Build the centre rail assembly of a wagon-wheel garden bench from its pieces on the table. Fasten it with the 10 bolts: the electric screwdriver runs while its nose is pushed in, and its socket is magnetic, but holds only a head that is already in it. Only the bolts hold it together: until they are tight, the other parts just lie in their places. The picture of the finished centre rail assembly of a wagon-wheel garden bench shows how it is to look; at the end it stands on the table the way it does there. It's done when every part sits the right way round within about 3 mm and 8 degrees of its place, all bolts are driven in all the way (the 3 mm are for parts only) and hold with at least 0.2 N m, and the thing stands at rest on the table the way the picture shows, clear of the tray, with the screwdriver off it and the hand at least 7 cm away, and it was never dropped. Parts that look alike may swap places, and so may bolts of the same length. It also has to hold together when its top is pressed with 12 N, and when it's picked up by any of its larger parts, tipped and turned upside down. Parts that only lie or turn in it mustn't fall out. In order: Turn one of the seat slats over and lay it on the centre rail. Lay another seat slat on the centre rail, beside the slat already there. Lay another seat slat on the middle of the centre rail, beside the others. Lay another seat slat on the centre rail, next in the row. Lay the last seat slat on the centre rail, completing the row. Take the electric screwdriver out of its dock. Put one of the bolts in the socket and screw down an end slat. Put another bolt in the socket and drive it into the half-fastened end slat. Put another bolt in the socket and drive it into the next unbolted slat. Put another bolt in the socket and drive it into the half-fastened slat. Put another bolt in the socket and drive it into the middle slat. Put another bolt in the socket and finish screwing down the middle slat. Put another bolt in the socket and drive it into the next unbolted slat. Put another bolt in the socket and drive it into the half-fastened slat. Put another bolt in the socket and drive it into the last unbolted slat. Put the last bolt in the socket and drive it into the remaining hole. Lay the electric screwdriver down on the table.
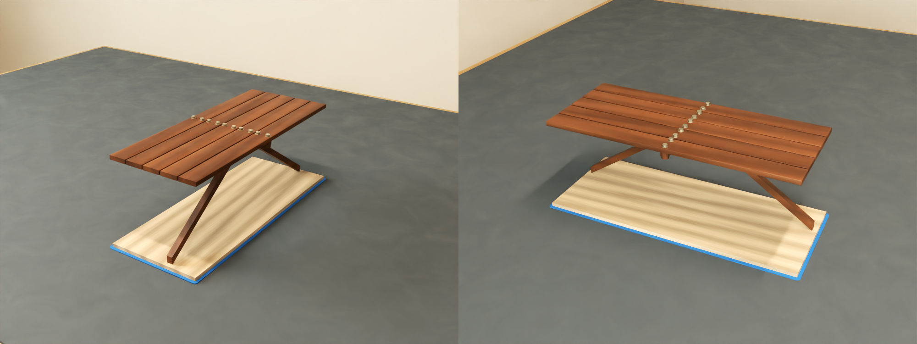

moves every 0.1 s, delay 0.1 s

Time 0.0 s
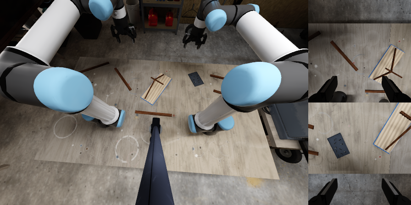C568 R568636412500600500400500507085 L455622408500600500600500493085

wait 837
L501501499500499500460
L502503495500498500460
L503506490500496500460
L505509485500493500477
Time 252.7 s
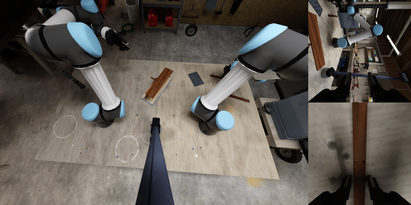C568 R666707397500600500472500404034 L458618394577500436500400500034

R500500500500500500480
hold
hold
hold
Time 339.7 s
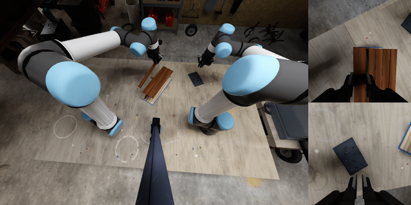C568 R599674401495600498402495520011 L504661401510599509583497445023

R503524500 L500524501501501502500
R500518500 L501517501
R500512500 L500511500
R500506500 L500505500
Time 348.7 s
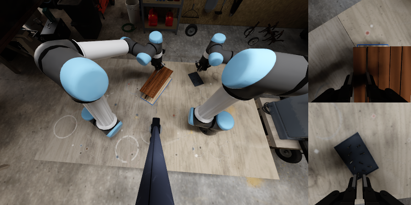C568 R601684402500600500402500522011 L509674398507599510583500444023

L502502499
L501502500
L500501500
hold
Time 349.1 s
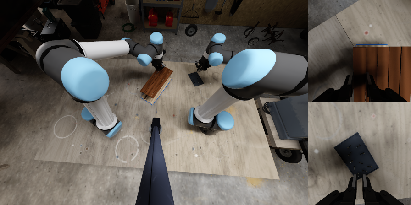C568 R601684402500600500402500522011 L509675398507599510583500444023

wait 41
L500500500500500500515
L500500500500500500507
hold
hold
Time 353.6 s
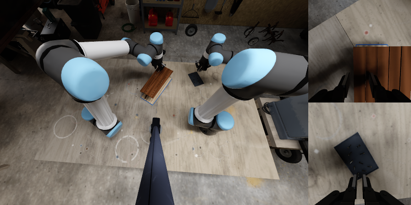C568 R601684402500600500402500522011 L509675398507599510583500444030

L500498500
L500493500
L500487500
L499481500
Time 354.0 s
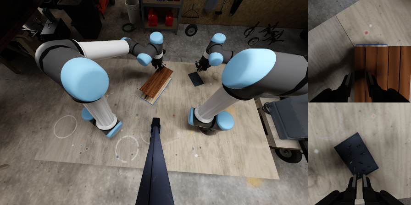C568 R601684402500600500402500522011 L509673398507599510583500444030

L496477499500500500540
L493473496
L484476488
L472484479
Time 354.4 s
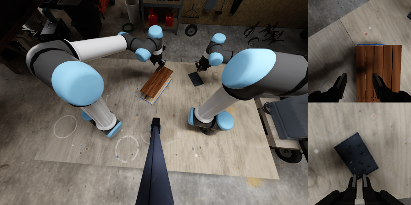C568 R601684402500600500402500522011 L507662396507599511583500444071

L463491472
L460496469
L458497468
L458498470
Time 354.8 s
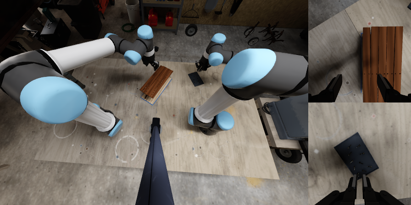C568 R601684402500600500402500522011 L493659386507599511583500443070

L458498469
L458499468
L457499469499499501500
L456499472498499500500
